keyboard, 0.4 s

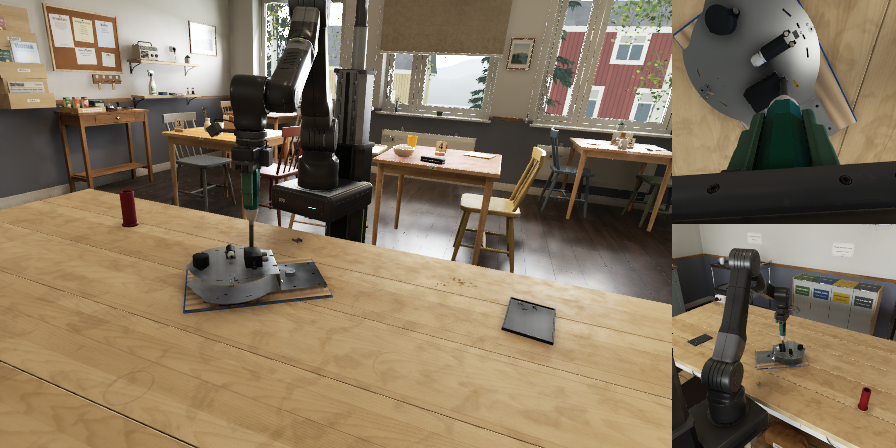R -178 264 881, -1 100 1, 15 -1 99, 31. Base. Camera 1227, 2 34 94, 100 -5 0

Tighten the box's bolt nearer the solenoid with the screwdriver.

> d1 f1 x10
